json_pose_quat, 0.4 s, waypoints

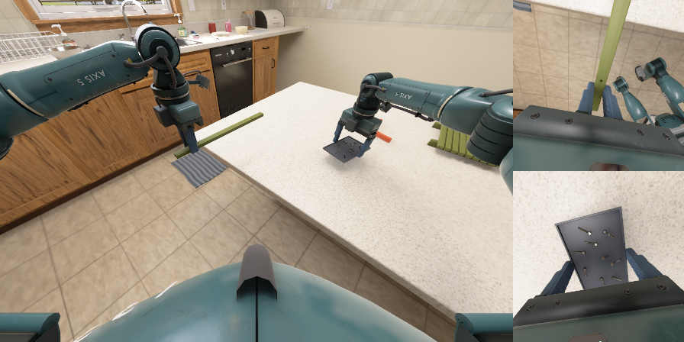R 619 -334 62, 1 0 -100, -85 -53 0, 96. L 471 170 172, 0 0 -100, -71 -70 0, 17. Base. Head 0 45. Camera 112 0 439, 71 0 -71, 0 -100 0
{"right": {"position": [0.619, -0.334, 0.062], "rotation": [0.000, -0.875, 0.484, -0.003], "gripper": 0.096}, "left": {"position": [0.471, 0.170, 0.172], "rotation": [0.000, -0.923, 0.384, -0.001], "gripper": 0.017}, "base": [0.000, 0.000, 0.000], "head": [0.001, 0.784]}

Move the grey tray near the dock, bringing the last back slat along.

{"right": {"position": [0.579, -0.296, 0.082], "rotation": [-0.001, -0.839, 0.545, -0.004], "gripper": 0.086}, "left": {"position": [0.470, 0.171, 0.172], "rotation": [0.000, -0.923, 0.384, -0.002], "gripper": 0.000}, "head": [-0.001, 0.784]}
